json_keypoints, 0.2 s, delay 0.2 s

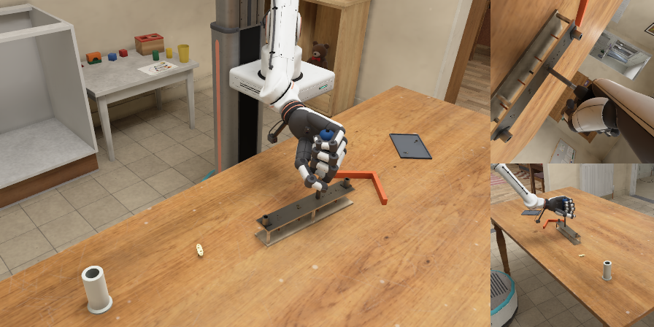R 652 -522 159, 54 -82 -20, 80 57 -18, 0, tips 49 92 145, 29 59 90, 7 55 93, -14 51 86, -31 48 82. Base. Camera 1114 -1167 717, -61 57 -55, 68 73 1
{"arm": {"points": [587.2, -424.1, 183.3, 643.9, -528.0, 160.7, 659.9, -516.5, 157.1], "thumb": [49.2, 91.8, 145.1], "index": [28.9, 59.2, 89.9], "middle": [7.5, 55.4, 92.6], "ring": [-13.9, 50.6, 86.3], "little": [-30.6, 48.2, 82.2]}, "base": [0.0, 0.0, 0.000]}

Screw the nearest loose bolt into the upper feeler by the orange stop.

{"arm": {"points": [586.6, -425.4, 177.8, 643.4, -529.5, 156.7, 659.4, -518.0, 152.9], "thumb": [49.1, 92.1, 145.5], "index": [29.4, 66.2, 83.0], "middle": [6.6, 64.2, 85.5], "ring": [-15.1, 58.5, 77.7], "little": [-31.2, 54.9, 72.0]}, "base": [0.0, 0.1, 0.000]}
